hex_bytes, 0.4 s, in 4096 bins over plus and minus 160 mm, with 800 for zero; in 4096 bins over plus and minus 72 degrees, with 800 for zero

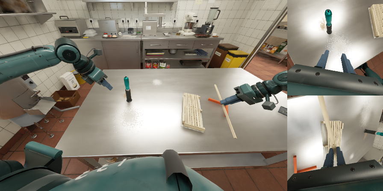R 425 366 350, -49 83 27, -86 -52 2, 10. L -186 287 393, 27 90 33, 78 0 -63, 40. Base. Head 14 42. Camera 570, 0 67 74, 100 0 0

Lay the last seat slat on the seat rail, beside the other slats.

86342883A92F809A55FF5800800800800800800A2B800800800800800
